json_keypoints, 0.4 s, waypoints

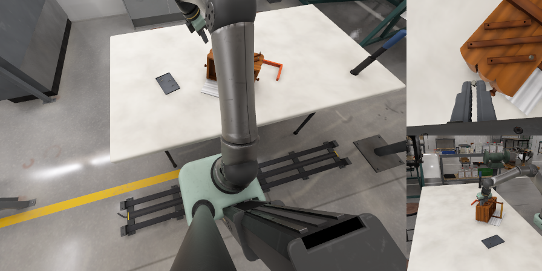R 663 -70 203, 6 -44 -89, -99 -15 0, 6. Base. Camera -11 134 623, 39 -11 -91, -28 -96 0
{"arm": {"points": [655.7, -17.2, 310.7, 676.1, -68.5, 203.3, 650.4, -72.3, 203.4]}, "base": [0.0, 0.0, 0.000]}

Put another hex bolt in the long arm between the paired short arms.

{"arm": {"points": [659.3, -40.3, 295.5, 679.7, -115.0, 203.2, 660.0, -117.9, 203.4]}, "base": [0.0, -0.2, 0.000]}
